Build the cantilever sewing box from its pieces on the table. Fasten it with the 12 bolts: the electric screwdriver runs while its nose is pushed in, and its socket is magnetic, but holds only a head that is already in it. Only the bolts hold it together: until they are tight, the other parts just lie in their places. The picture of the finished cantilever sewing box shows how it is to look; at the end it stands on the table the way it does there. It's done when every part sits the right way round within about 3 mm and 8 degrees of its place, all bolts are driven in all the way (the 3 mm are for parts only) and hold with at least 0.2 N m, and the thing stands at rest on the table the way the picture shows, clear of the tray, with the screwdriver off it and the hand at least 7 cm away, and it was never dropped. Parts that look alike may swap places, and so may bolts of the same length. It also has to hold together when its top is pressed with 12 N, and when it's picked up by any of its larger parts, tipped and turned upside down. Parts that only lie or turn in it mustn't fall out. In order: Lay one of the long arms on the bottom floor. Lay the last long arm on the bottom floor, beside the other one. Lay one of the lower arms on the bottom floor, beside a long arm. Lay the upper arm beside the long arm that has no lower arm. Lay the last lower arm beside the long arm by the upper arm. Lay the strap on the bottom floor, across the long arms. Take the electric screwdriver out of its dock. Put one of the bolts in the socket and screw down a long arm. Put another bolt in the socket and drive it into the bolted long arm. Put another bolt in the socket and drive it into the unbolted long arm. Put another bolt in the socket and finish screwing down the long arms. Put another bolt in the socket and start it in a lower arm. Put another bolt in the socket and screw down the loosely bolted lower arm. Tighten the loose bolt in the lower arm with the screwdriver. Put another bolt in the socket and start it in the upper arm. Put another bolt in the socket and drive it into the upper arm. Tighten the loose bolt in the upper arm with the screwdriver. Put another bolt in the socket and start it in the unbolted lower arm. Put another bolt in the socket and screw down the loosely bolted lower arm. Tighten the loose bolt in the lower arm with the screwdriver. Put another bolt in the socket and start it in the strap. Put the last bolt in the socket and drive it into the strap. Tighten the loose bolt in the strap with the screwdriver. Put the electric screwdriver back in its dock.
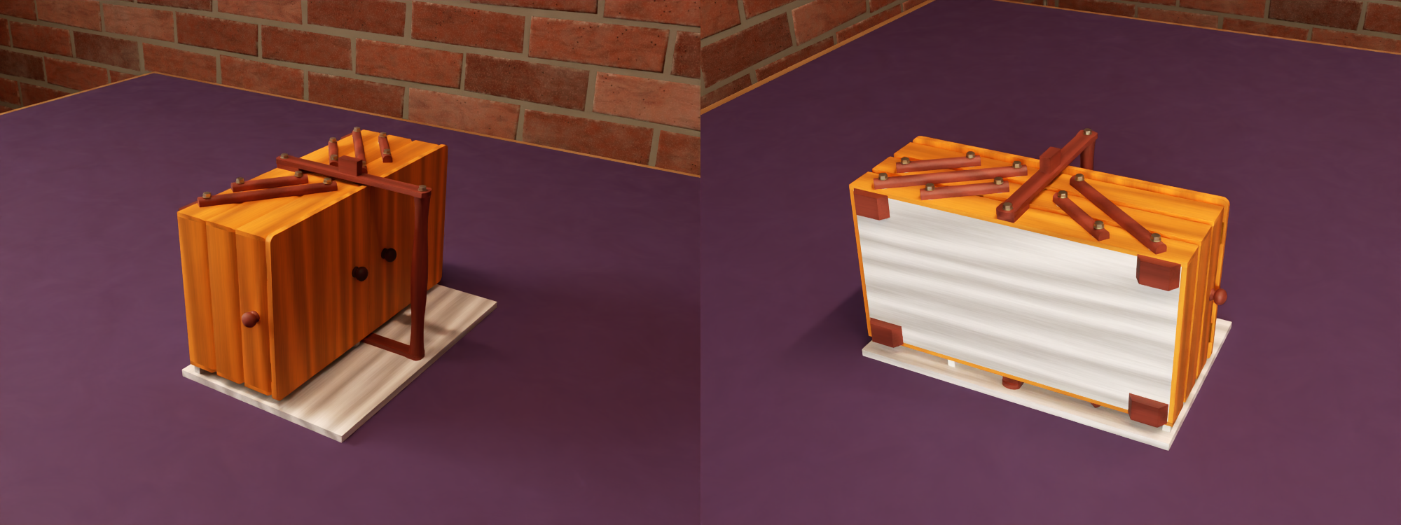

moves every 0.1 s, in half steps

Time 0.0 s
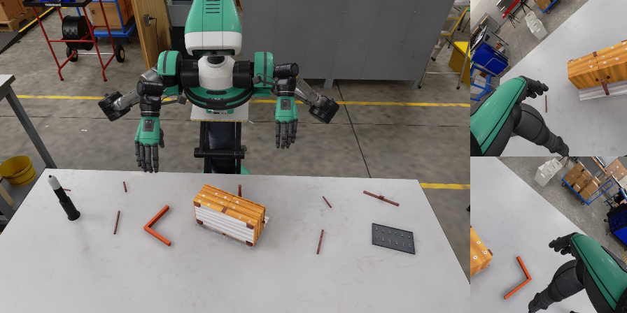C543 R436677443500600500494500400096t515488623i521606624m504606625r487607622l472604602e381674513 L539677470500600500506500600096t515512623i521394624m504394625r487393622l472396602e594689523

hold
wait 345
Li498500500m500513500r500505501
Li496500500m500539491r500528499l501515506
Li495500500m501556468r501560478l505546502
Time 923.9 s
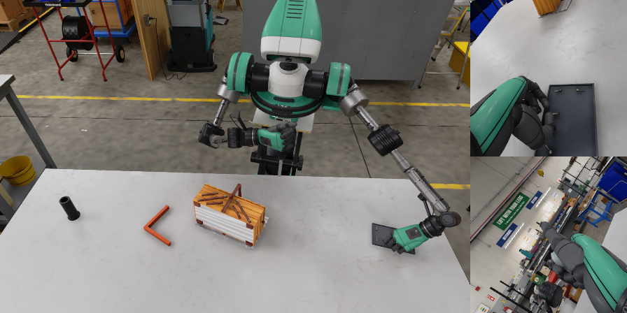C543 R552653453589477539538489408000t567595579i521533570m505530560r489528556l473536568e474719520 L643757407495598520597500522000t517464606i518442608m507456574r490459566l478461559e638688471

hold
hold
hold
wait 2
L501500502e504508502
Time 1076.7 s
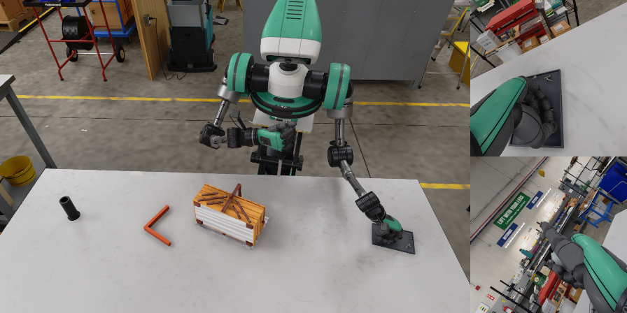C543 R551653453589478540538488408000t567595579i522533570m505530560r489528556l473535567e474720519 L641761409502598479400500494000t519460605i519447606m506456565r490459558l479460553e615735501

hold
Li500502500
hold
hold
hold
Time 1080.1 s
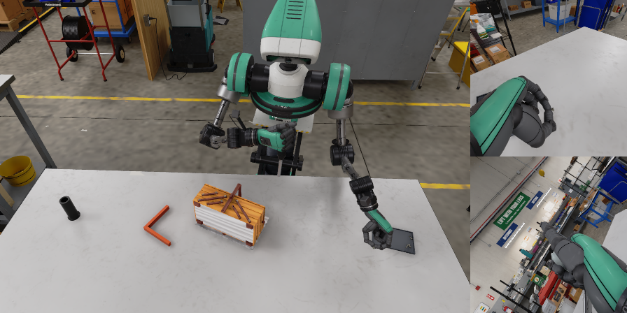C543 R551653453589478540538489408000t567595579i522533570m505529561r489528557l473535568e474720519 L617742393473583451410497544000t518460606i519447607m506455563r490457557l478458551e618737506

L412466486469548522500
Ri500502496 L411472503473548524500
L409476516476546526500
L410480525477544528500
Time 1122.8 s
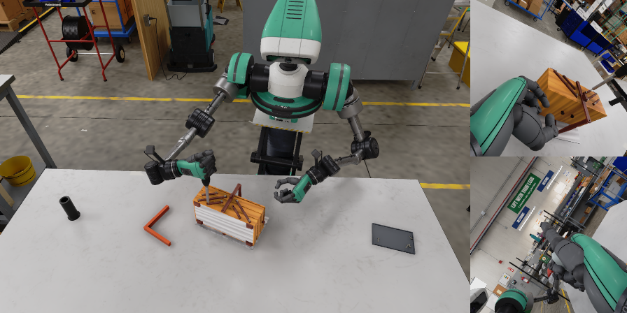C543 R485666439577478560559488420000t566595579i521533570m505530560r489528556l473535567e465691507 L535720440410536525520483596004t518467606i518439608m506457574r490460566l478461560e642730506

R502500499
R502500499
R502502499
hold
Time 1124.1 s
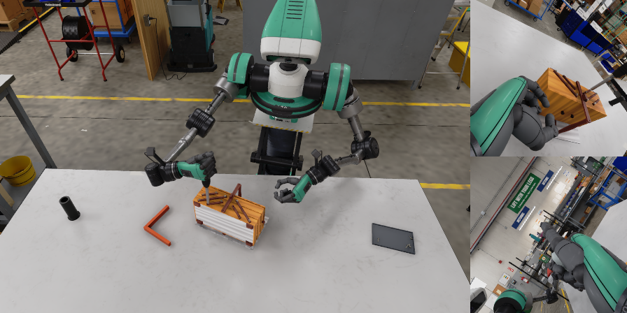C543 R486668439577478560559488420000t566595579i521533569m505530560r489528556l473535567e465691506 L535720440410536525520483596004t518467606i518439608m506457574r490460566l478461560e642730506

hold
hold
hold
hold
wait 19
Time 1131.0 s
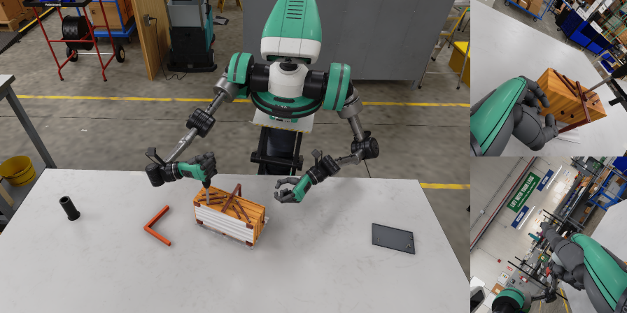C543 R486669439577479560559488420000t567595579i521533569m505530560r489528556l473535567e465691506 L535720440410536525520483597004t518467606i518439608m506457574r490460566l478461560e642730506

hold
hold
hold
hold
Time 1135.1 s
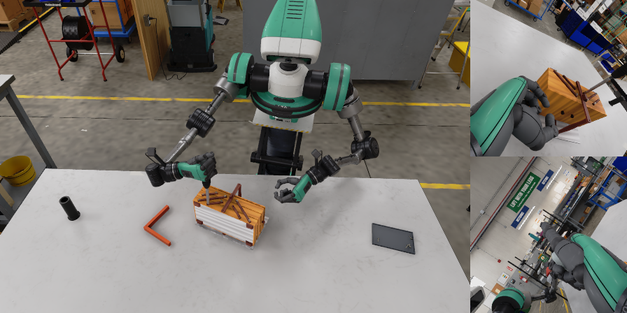C543 R486669439577479560559488420000t567595579i521533569m505530560r489528556l473535567e465691506 L535720440410536525520483597004t518467606i518439608m506457574r490460566l478461560e642730506

hold
R499508498
hold
hold
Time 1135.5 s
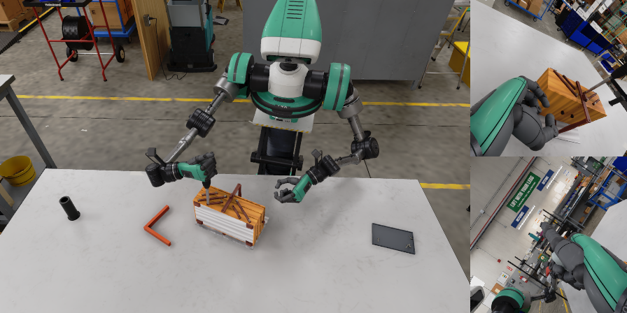C543 R486669439577479560559488420000t567595579i521533569m505530560r489528556l473535567e465691506 L535720440410536525520483597004t518467606i518439608m506457574r490460566l478461560e642730506

hold
hold
hold
R499508498
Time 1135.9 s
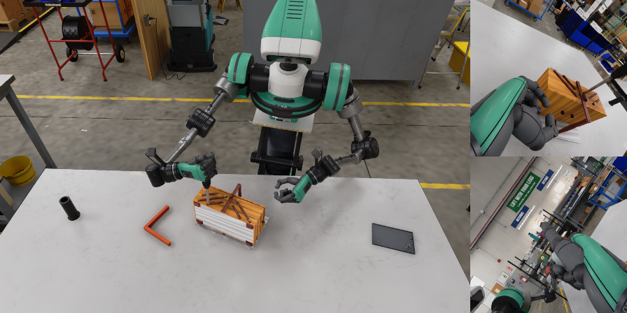C543 R486669439577479560559488420000t567595579i521533569m505530560r489528556l473535567e465691506 L535720440410536525520483597004t518467606i518439608m506457574r490460566l478461560e642730506

hold
hold
hold
hold
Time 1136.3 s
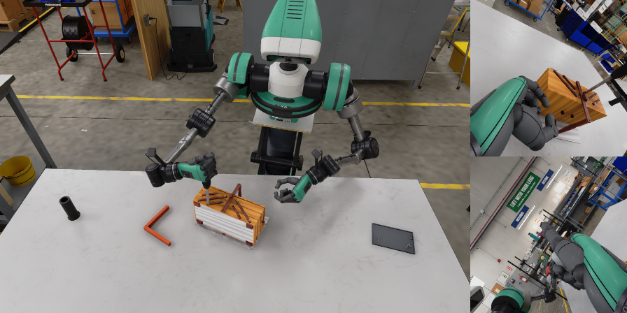C543 R486670439577479560559488420000t567595579i521533569m505530560r489528556l473535567e466691506 L535720440410536525520483597004t518467606i518439608m506457574r490460566l478461560e642730506

hold
R499508498
hold
Rr500502496
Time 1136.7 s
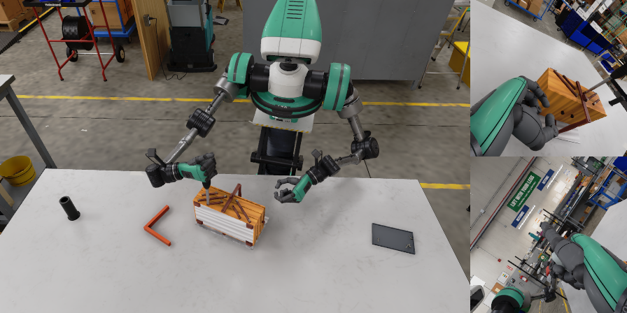C543 R486670439577480561559487421000t567595579i521532569m505530560r489528555l473535567e466691506 L535720440410536525520483597004t518467606i518439608m506457574r490460566l478461560e642730506

R501506497502500499500i500502494l500501496
R499508498
hold
hold
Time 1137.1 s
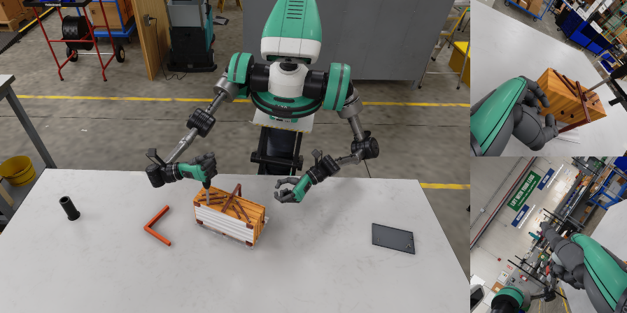C543 R486670439577480561559487421000t567595579i521533569m505530560r489528555l473535567e466691506 L535720440410536525520483597004t518467606i518439608m506457574r490460566l478461560e642730506

hold
hold
hold
hold
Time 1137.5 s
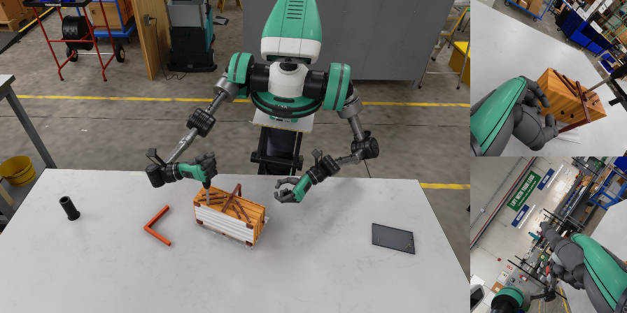C543 R486670439577480561559487421000t567595579i521533569m505530560r489528555l473535567e466691506 L535720440410536525520483597004t518467606i518439608m506457574r490460566l478461560e642730506

hold
hold
hold
hold
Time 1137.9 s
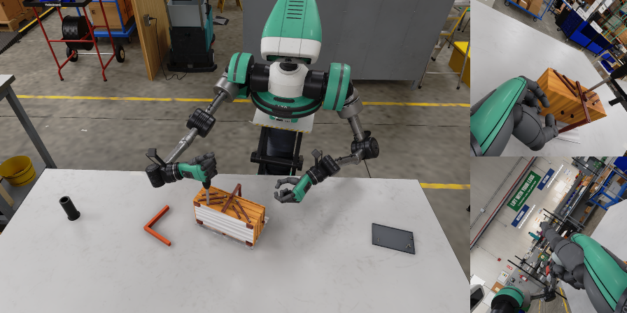C543 R486670439577480561559487421000t567595579i521533569m505530560r489528555l473535567e466691506 L535720440410536525520483597004t518467606i518439608m506457574r490460566l478461560e642730506

hold
hold
hold
hold
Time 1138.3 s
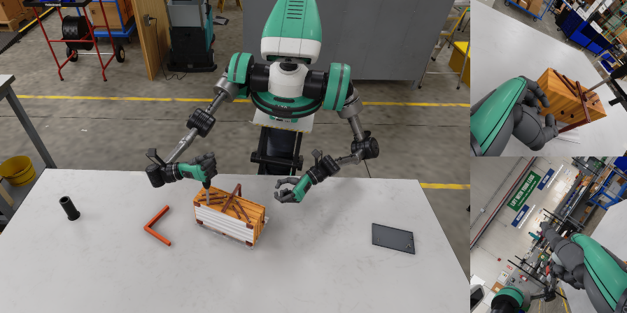C543 R486670439577480561559487421000t567595579i521533569m505530560r489528555l473535567e466691506 L535720440410536525520483597004t518467606i518439608m506457574r490460566l478461560e642730506

hold
hold
hold
hold
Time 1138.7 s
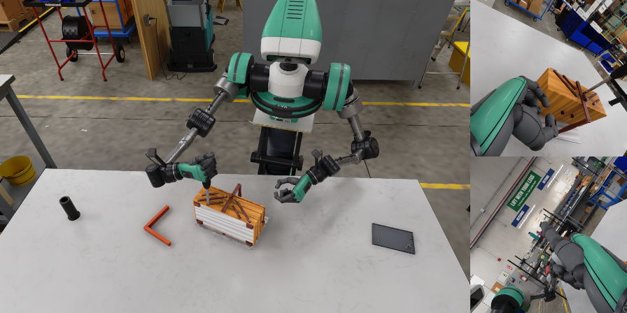C543 R486670439577480561559487421000t567595579i521533569m505530560r489528555l473535567e466691506 L535720440410536525520483597004t518467606i518439608m506457574r490460566l478461560e642730506

hold
hold
hold
hold
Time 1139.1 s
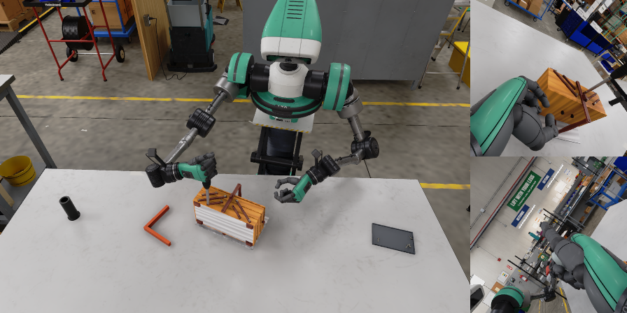C543 R486670439577480561559487421000t567595579i521533569m505530560r489528555l473535567e466691506 L535720440410536525520483597004t518467606i518439608m506457574r490460566l478461560e642730506

hold
hold
hold
hold
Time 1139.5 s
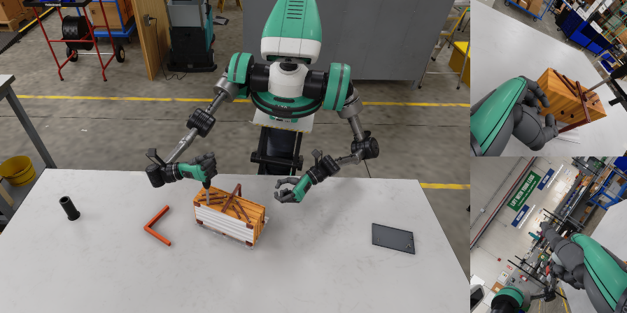C543 R486670439577480561559487421000t567595579i521533569m505530560r489528555l473535567e466691506 L535720440410536525520483597004t518467606i518439608m506457574r490460566l478461560e642730506

hold
hold
hold
hold
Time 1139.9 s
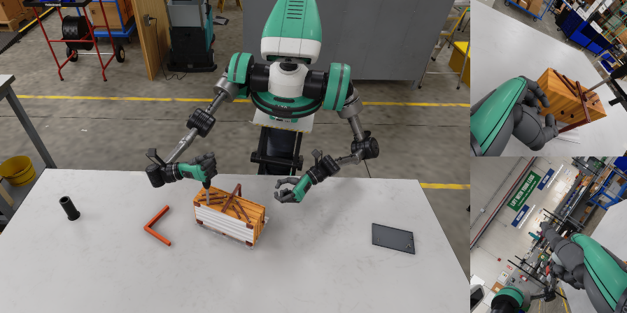C543 R486670439577480561559487421000t567595579i521533569m505530560r489528555l473535567e466691506 L535720440410536525520483597004t518467606i518439608m506457574r490460566l478461560e642730506

hold
hold
hold
hold
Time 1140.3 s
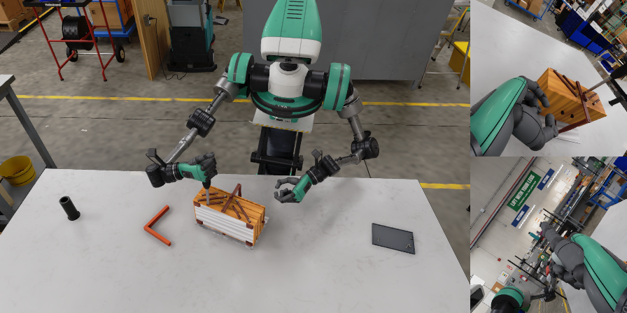C543 R486670439577480561559487421000t567595579i521533569m505530560r489528555l473535567e466691506 L535720440410536525520483597004t518467606i518439608m506457574r490460566l478461560e642730506

hold
hold
hold
hold
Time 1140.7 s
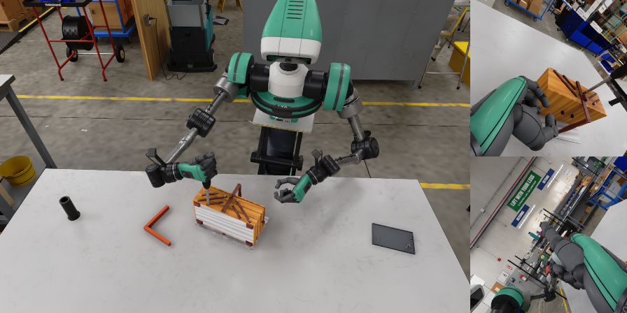C543 R486670439577480561559487421000t567595579i521533569m505530560r489528555l473535567e466691506 L535720440410536525520483597004t518467606i518439608m506457574r490460566l478461560e642730506

hold
hold
hold
hold
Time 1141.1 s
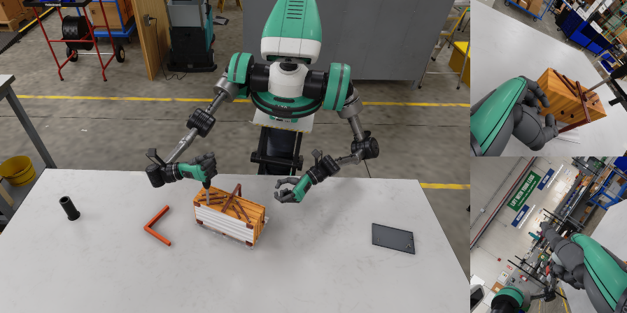C543 R486670439577480561559487421000t567595579i521533569m505530560r489528555l473535567e466691506 L535720440410536525520483597004t518467606i518439608m506457574r490460566l478461560e642730506

hold
hold
hold
hold
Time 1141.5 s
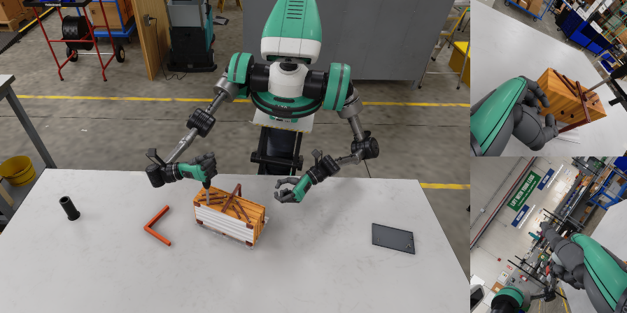C543 R486670439577480561559487421000t567595579i521533569m505530560r489528555l473535567e466691506 L535720440410536525520483597004t518467606i518439608m506457574r490460566l478461560e642730506

hold
hold
hold
hold
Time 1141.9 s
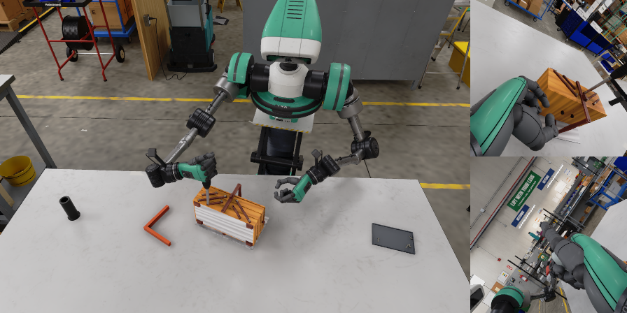C543 R486670439577480561559487421000t567595579i521533569m505530560r489528555l473535567e466691506 L535720440410536525520483597004t518467606i518439608m506457574r490460566l478461560e642730506

hold
hold
hold
hold
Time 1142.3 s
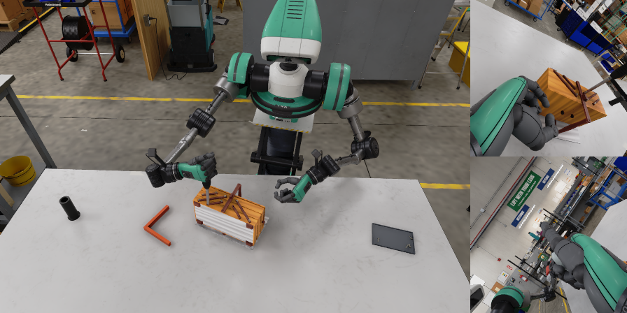C543 R486670439577480561559487421000t567595579i521533569m505530560r489528555l473535567e466691506 L535720440410536525520483597004t518467606i518439608m506457574r490460566l478461560e642730506

hold
hold
hold
hold
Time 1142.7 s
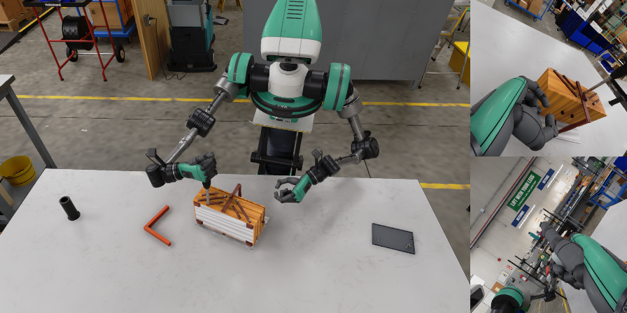C543 R486670439577480561559487421000t567595579i521533569m505530560r489528555l473535567e466691506 L535720440410536525520483597004t518467606i518439608m506457574r490460566l478461560e642730506

hold
hold
hold
hold
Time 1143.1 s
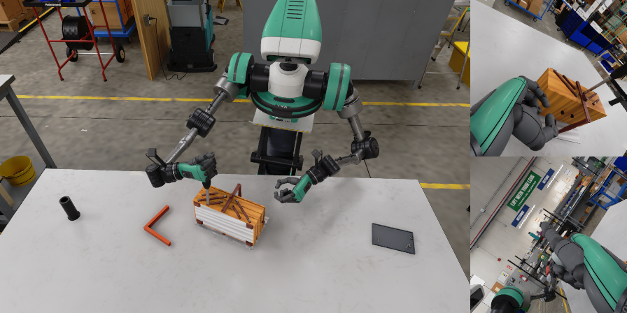C543 R486670439577480561559487421000t567595579i521533569m505530560r489528555l473535567e466691506 L535720440410536525520483597004t518467606i518439608m506457574r490460566l478461560e642730506

hold
hold
hold
hold
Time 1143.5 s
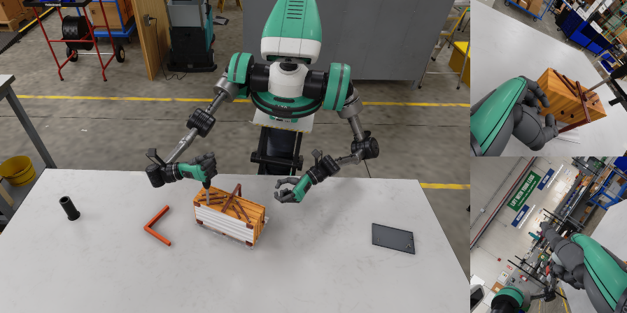C543 R486670439577480561559487421000t567595579i521533569m505530560r489528555l473535567e466691506 L535720440410536525520483597004t518467606i518439608m506457574r490460566l478461560e642730506

hold
hold
hold
hold
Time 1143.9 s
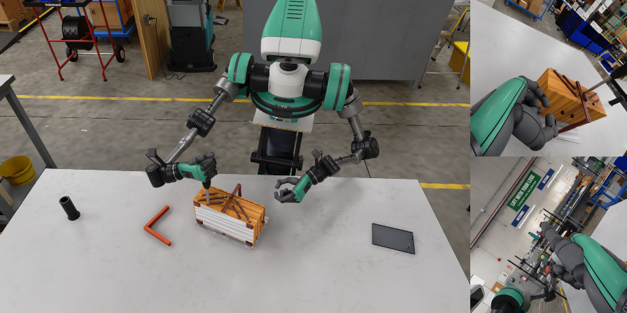C543 R486670439577480561559487421000t567595579i521533569m505530560r489528555l473535567e466691506 L535720440410536525520483597004t518467606i518439608m506457574r490460566l478461560e642730506

hold
hold
hold
hold
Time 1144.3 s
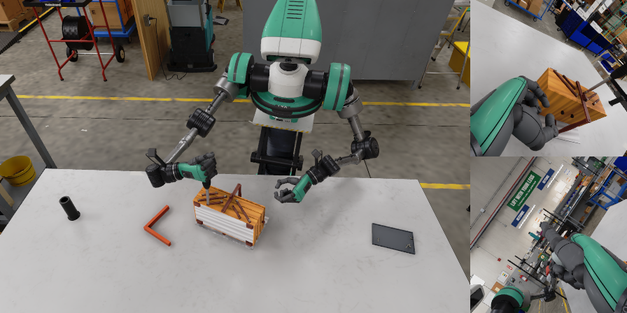C543 R486670439577480561559487421000t567595579i521533569m505530560r489528555l473535567e466691506 L535720440410536525520483597004t518467606i518439608m506457574r490460566l478461560e642730506

hold
hold
hold
hold
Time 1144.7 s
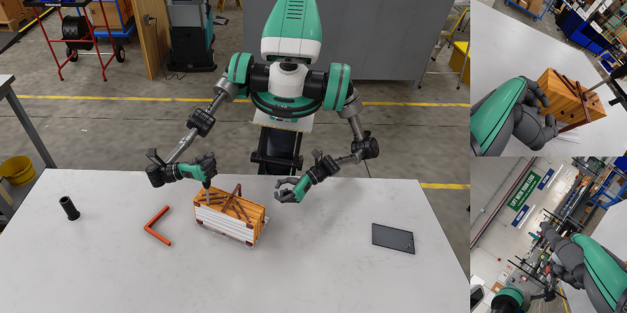C543 R486670439577480561559487421000t567595579i521533569m505530560r489528555l473535567e466691506 L535720440410536525520483597004t518467606i518439608m506457574r490460566l478461560e642730506

hold
hold
hold
hold
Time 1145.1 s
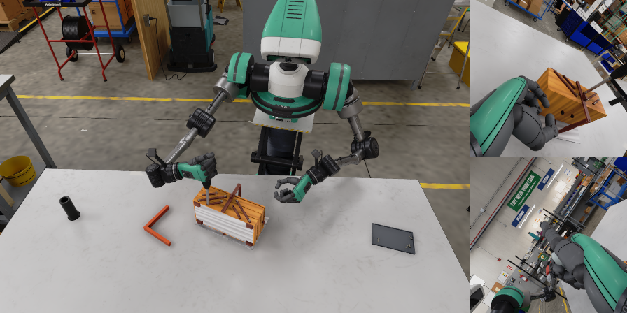C543 R486670439577480561559487421000t567595579i521533569m505530560r489528555l473535567e466691506 L535720440410536525520483597004t518467606i518439608m506457574r490460566l478461560e642730506

hold
hold
hold
R499506498
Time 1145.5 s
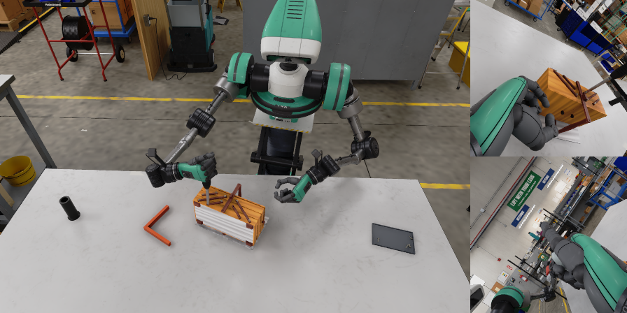C543 R486670439577480561559487421000t567595579i521533569m505530560r489528555l473535567e466691506 L535720440410536525520483597004t518467606i518439608m506457574r490460566l478461560e642730506

R499504498
R499500498
R500498500
R500494500
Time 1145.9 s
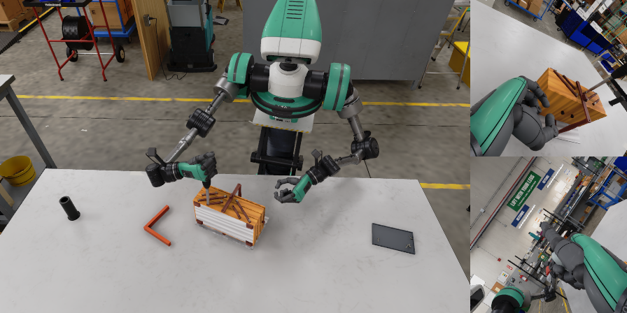C543 R486669439577480561559487421000t567595579i521533569m505530560r489528555l473535567e466691506 L535720440410536525520483596004t518467606i518439608m506457574r490460566l478461560e642730506

R500490500
R500486500
R501484502
R505488504
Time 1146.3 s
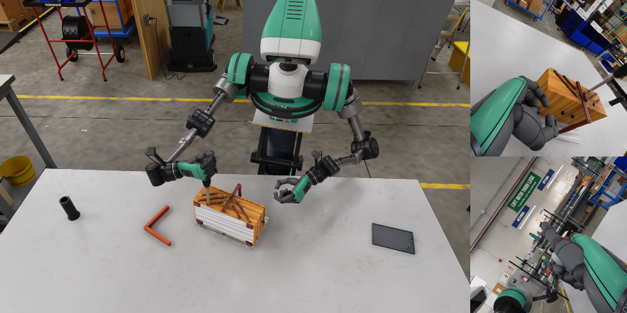C543 R486667439577479561559488420000t567595579i521533569m505530560r489528555l473535567e465691506 L535720440410536525520483596004t518467606i518439608m506457574r490460566l478461560e642730506

R515492502e492514510
R530492503
R545490505
R549488507500500500500
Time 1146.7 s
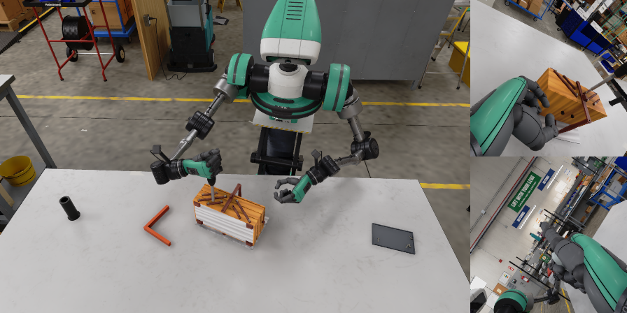C543 R492666439577478561559488421000t567595579i521533569m505530560r489528555l473535567e465696509 L535720440410536525520483596004t518467606i518439608m506457574r490460566l478461560e642730506

R539496506
R521500504
hold
hold
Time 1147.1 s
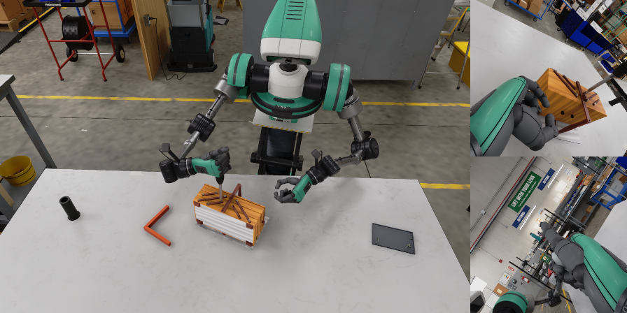C543 R497665440576478561559488420000t567595579i521533569m505530560r489528555l473535567e465700510 L535720440410536525520483596004t518467606i518439608m506457574r490460566l478461560e642730506

hold
hold
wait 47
R503502501
R503506501
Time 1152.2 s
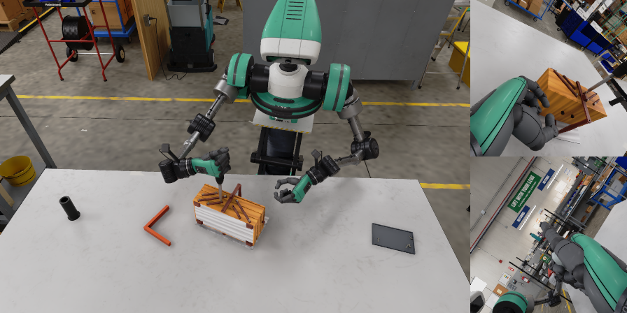C543 R497666440577478560559488420000t567595579i521533569m505530560r489528555l473535567e465700510 L535720440410536525520483596004t518467606i518439608m506457574r490460566l478461560e642730506

R503506501
R501504502
hold
R499502503
